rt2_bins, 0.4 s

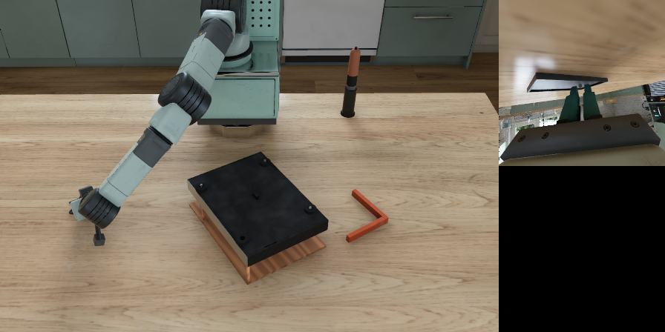R 406 -397 24, -70 -43 -58, 52 -85 0, 12. Camera 1460 63 1033, -77 -1 -64, -1 100 -1

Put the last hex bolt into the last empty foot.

0 128 128 126 126 129 128 223
